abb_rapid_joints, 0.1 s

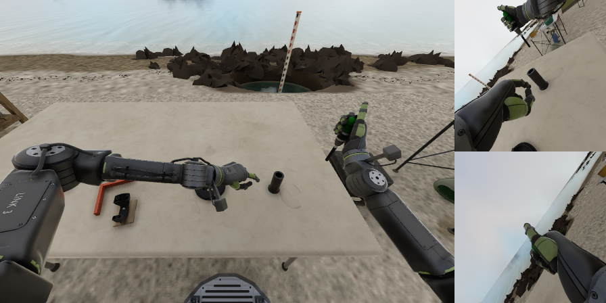R joints 3 49 -5 115 140 26 -6, 552 -345 303, 82 54 19, 52 -84 16, 0, tips 66 95 80, 22 45 81, 5 36 71, -11 33 68, -29 47 75. L joints 80 32 -104 115 34 -34 52, 420 -52 89, 13 -23 -97, -49 83 -26, 0, tips 32 -77 96, 28 -110 121, 5 -41 64, -10 -38 59, -22 -38 55. Torso joints 379. Base. Head 0 45. Camera 104 -2 590, 71 0 -71, 0 -100 0
T_ROB_R: MoveAbsJ [3.1,49.1,-5.0,115.1,139.8,26.2,-6.4], vmax, fine, tool0;
T_ROB_R: g_MoveTo 0.0;
T_ROB_R: Set_thumb [65.8,94.7,79.9];
T_ROB_R: Set_index [21.6,44.6,80.9];
T_ROB_R: Set_middle [5.0,35.5,70.9];
T_ROB_R: Set_ring [-11.0,32.8,67.9];
T_ROB_R: Set_little [-28.9,47.0,75.4];
T_ROB_L: MoveAbsJ [80.5,31.5,-104.3,114.7,34.3,-33.6,52.0], vmax, fine, tool0;
T_ROB_L: g_MoveTo 0.0;
T_ROB_L: Set_thumb [32.5,-76.9,96.4];
T_ROB_L: Set_index [28.4,-109.8,121.4];
T_ROB_L: Set_middle [5.4,-40.5,64.1];
T_ROB_L: Set_ring [-9.7,-38.0,58.9];
T_ROB_L: Set_little [-21.8,-37.8,54.7];
Set_torso [379.1];
Set_base [0.0,0.0,0.0];
Set_head [0.0,45.0];

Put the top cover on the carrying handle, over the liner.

T_ROB_R: MoveAbsJ [3.1,49.4,-5.2,115.2,140.2,26.4,-6.5], vmax, fine, tool0;
T_ROB_R: Set_thumb [64.0,95.5,80.1];
T_ROB_R: Set_index [21.6,44.6,79.2];
T_ROB_R: Set_middle [4.8,36.4,69.3];
T_ROB_R: Set_ring [-11.2,33.8,66.5];
T_ROB_R: Set_little [-29.0,47.6,75.5];
T_ROB_L: g_MoveTo 34.0;
T_ROB_L: Set_thumb [21.5,-9.9,127.4];
T_ROB_L: Set_index [19.4,-106.8,123.4];
T_ROB_L: Set_middle [6.4,-41.5,70.1];
T_ROB_L: Set_ring [-9.7,-39.0,62.9];
T_ROB_L: Set_little [-21.8,-37.8,56.7];
Set_base [0.0,-0.1,0.0];
